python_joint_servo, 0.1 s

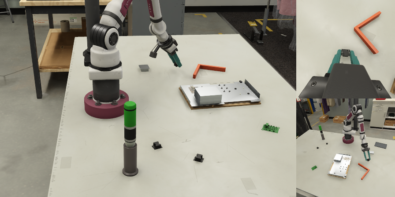R joints -47 40 122 19 -21 11, 331 333 803, 44 37 -82, 48 -87 -13, 29. Camera 1 -1324 1496, 11 88 -47, 99 -11 2
arm.servo_j([-0.828, 0.704, 2.134, 0.336, -0.372, 0.196])
arm.gripper.move(0.029)

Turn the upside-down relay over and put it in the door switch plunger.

arm.servo_j([-0.812, 0.680, 2.087, 0.356, -0.189, 0.188])
arm.gripper.move(0.021)
